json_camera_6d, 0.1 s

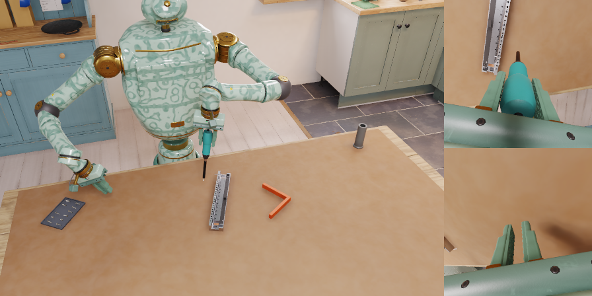R -448 164 1543, 46 64 62, -89 28 37, 13. L -56 -21 1485, -10 82 57, -99 -13 2, 37. Base. Camera 1108, -1 -80 -60
{"right": {"position": [-0.448, 0.164, 1.543], "rotation": [-0.065, 0.718, -0.693, -0.888, 0.275, 0.369], "gripper": 0.013}, "left": {"position": [-0.056, -0.021, 1.485], "rotation": [-0.090, 0.559, -0.824, -0.991, -0.131, 0.019], "gripper": 0.037}, "base": [0.000, 0.000, 0.000]}

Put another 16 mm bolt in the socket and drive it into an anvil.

{"right": {"position": [-0.475, 0.166, 1.540], "rotation": [0.211, 0.598, -0.773, -0.911, 0.407, 0.067], "gripper": 0.013}, "left": {"position": [-0.010, -0.022, 1.491], "rotation": [-0.091, 0.596, -0.798, -0.996, -0.054, 0.074], "gripper": 0.027}, "base": [0.000, 0.000, 0.000]}
